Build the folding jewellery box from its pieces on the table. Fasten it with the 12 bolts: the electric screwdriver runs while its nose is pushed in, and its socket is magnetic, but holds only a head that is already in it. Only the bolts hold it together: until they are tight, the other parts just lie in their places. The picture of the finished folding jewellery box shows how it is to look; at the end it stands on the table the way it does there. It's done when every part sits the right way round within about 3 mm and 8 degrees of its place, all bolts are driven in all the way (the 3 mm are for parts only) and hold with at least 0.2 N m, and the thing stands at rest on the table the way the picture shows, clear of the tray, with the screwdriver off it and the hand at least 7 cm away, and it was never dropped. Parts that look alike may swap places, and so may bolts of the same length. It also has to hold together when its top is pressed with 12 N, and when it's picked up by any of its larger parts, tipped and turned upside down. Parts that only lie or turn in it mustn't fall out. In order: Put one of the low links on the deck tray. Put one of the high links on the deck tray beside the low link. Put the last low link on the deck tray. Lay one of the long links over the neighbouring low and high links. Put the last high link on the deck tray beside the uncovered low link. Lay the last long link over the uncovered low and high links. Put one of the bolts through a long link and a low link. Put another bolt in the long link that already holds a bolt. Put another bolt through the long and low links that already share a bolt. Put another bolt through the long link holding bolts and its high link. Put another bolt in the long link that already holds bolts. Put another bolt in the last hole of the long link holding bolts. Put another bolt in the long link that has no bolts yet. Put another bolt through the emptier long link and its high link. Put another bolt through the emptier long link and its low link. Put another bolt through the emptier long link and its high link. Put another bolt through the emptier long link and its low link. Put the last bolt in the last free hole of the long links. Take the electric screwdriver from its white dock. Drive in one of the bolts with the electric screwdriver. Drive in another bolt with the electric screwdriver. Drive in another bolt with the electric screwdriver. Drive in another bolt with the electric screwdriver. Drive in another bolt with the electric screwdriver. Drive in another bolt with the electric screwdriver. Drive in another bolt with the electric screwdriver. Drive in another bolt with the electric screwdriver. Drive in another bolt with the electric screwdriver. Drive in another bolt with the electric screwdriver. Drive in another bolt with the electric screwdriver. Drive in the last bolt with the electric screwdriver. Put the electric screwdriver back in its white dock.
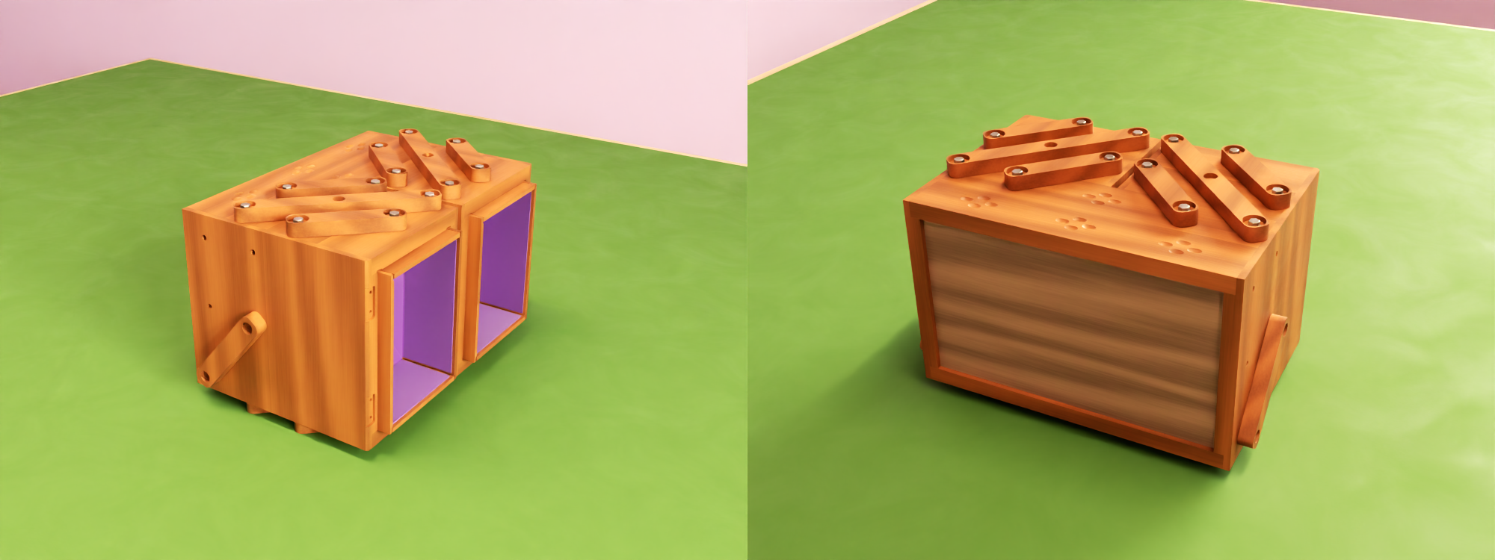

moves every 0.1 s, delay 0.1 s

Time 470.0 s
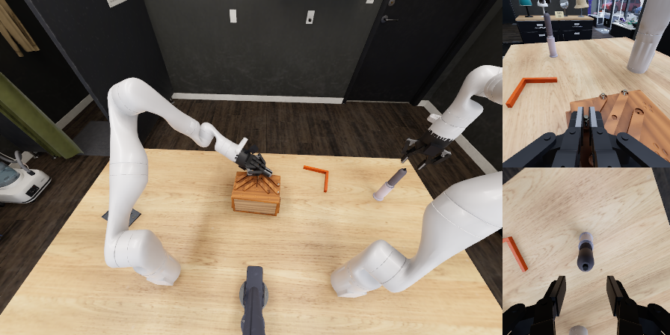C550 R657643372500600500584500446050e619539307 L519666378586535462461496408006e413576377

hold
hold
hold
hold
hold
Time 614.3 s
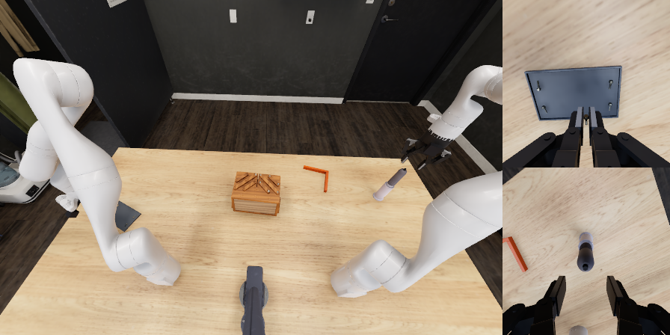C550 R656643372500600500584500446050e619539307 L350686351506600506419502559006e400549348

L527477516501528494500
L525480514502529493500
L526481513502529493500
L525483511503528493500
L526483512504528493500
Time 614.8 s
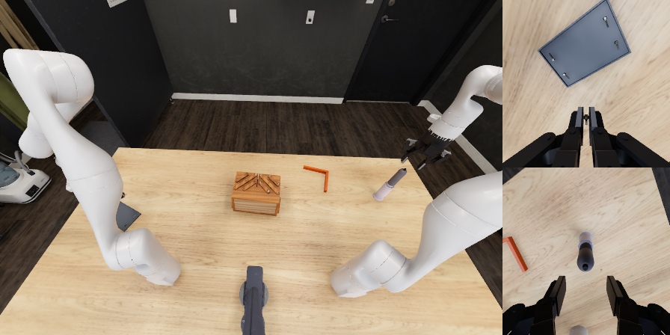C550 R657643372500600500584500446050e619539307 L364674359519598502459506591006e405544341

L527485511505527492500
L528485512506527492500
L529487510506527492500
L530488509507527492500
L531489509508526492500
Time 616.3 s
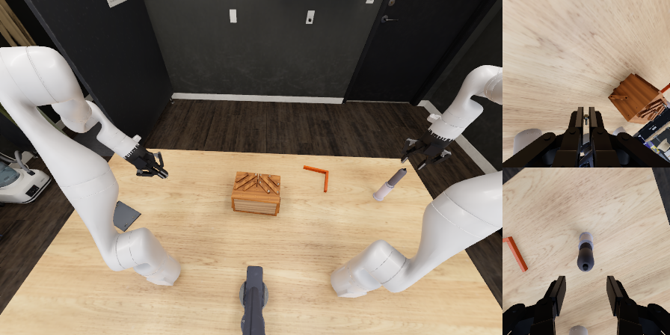C550 R657643372500600500584500446050e619539307 L413660373556582491576452544006e403541335

L533499503514522490500
L533498504515522489500
L533498505516521489500e498504507
L533498504517520489500
L534498503517520489500
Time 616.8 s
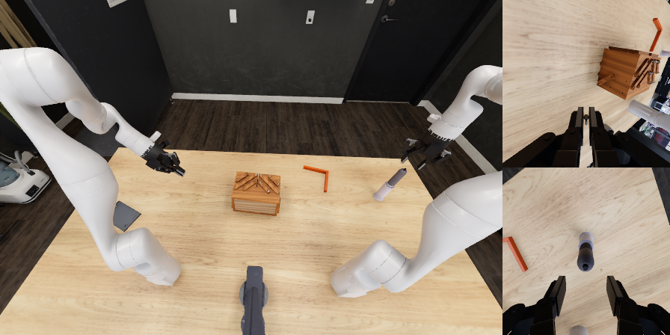C550 R657643372500600500584500446050e619539307 L430659375567573488574432496006e402543338

L533500503517519489500
L533501503517518489500
L532501503517517489500
L532500502518517489500
L530500500518516489500
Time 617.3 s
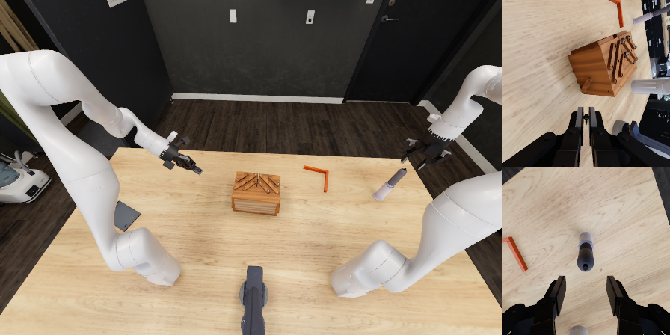C550 R657643372500600500584500446050e619539307 L448659376576564484550429451006e399546342

L528501499518515489500
L527501500518514489500
L529501500518514490500
L530500500518514490500
L531499498518513489500
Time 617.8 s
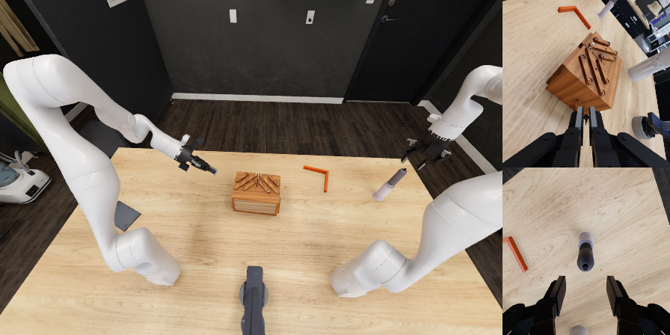C550 R657643372500600500584500446050e619539307 L464659376582554482519444419006e396550348

L530498498518512489500
L528498497519511489500
L527498496519511489500
L529499496518510490500e498511513
L533499495518510490500
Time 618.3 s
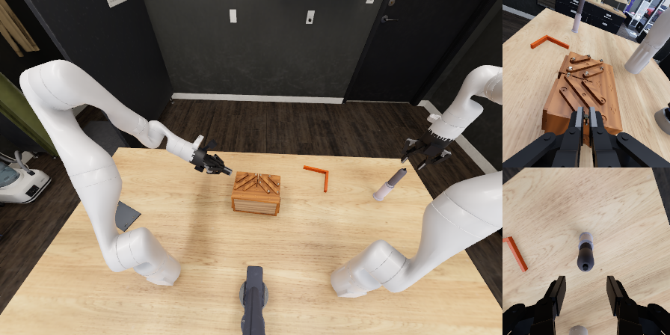C550 R657643372500600500584500446050e619539307 L479659374588544479490474404006e393556355

L538500493517509490500
L541503492514506492500
L540505491510504495500
L530508492505502497500
L518511496
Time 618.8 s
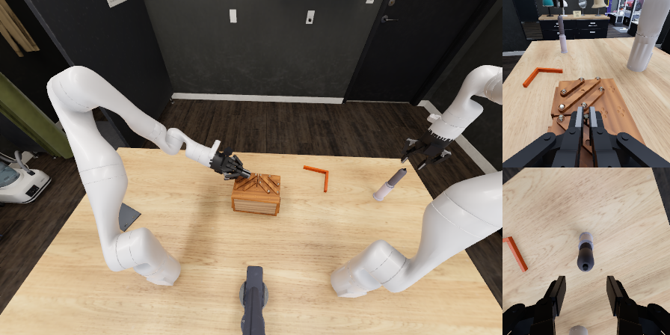C550 R656643372500600500584500446050e619539307 L499660370590537477475501403006e396564364

L508511500
L502508500
hold
hold
hold
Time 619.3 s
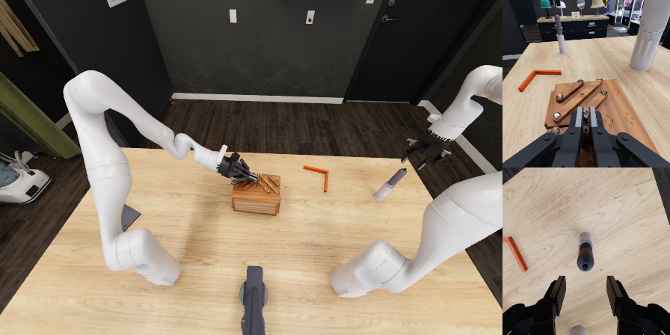C550 R657643372500600500584500446050e619539307 L503664370591536478476501403006e396567367

hold
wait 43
L500501500
L499503501
L498505502
L498505502
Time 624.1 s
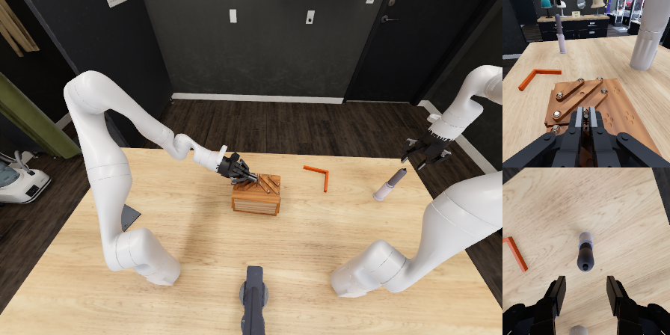C550 R657643372500600500584500446050e619539307 L502665370591536478476501403006e396568367

L499504501
L500503500
L500502500
L500502500
L501502500
hold
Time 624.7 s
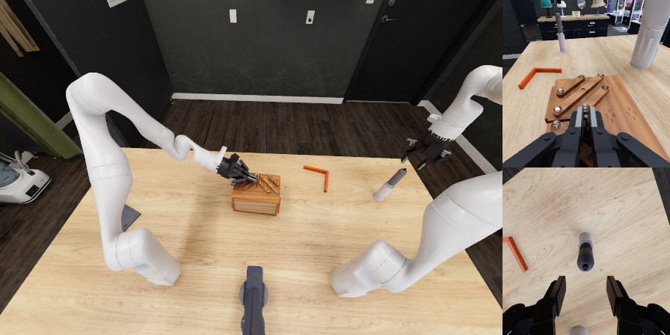C550 R657643372500600500584500446050e619539307 L502666371591536478476501403006e395569368

L501503500
L501504500
hold
L500505500
hold
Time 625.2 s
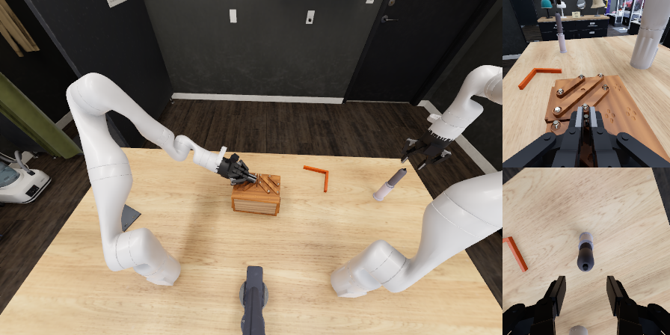C550 R657643372500600500584500446050e619539307 L502666371591536478476502403006e395569369

hold
hold
hold
hold
hold
